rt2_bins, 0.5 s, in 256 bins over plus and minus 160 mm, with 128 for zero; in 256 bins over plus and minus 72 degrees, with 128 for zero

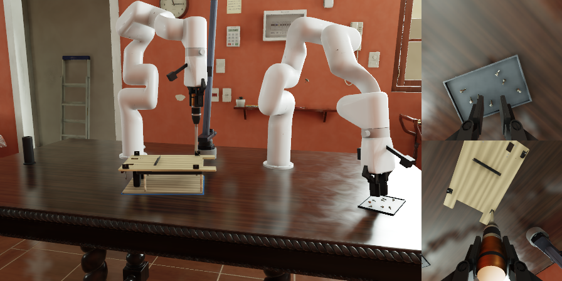R 298 38 289, 1 0 -100, -75 -66 -1, 34. L 426 637 51, 13 11 -99, 67 -74 0, 26. Camera 1505 368 386, -96 -22 -19, -22 97 1

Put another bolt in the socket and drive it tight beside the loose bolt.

0 129 127 126 128 128 128 187 128 128 128 128 128 128 181
